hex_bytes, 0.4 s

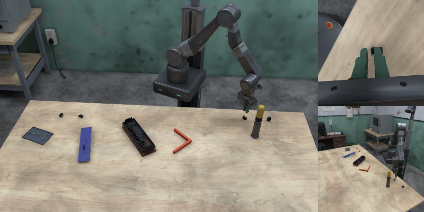R 491 1283 1509, 11 98 14, 54 6 -84, 10. Base. Camera 1344, -1 64 77, 100 2 0

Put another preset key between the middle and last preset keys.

8067F38D274A634824E82800800800
